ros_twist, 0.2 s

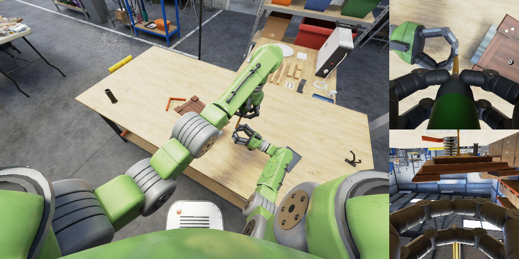R 505 -210 154, 57 82 0, -82 57 0, 0, tips 18 -7 130, 18 5 130, -18 6 130, -18 -4 130. L 501 -215 294, 0 -3 -100, 36 93 -3, 8, tips 19 12 129, 18 -12 131, -18 -8 129, -18 11 129. Base. Camera 104 -2 773, 54 1 -84, 1 -100 0

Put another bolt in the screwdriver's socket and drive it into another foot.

right_twist: {linear: {x: 0.000, y: 0.000, z: 0.000}, angular: {x: 0.00, y: 0.00, z: 0.00}}
right_gripper: {position: 0.000}
right_thumb: {thumb_x: 0.000, thumb_y: 0.000, thumb_z: 0.000}
right_index: {index_x: 0.000, index_y: 0.000, index_z: 0.000}
right_middle: {middle_x: 0.000, middle_y: 0.000, middle_z: 0.000}
right_ring: {ring_x: 0.000, ring_y: 0.000, ring_z: 0.000}
left_twist: {linear: {x: 0.007, y: -0.004, z: 0.000}, angular: {x: 0.00, y: 0.00, z: 0.00}}
left_gripper: {position: 0.000}
left_thumb: {thumb_x: 0.000, thumb_y: 0.000, thumb_z: 0.000}
left_index: {index_x: 0.000, index_y: 0.000, index_z: 0.000}
left_middle: {middle_x: 0.000, middle_y: 0.000, middle_z: 0.000}
left_ring: {ring_x: 0.000, ring_y: 0.000, ring_z: 0.000}
cmd_vel: {linear: {x: 0.000, y: 0.000}, angular: {z: 0.00}}
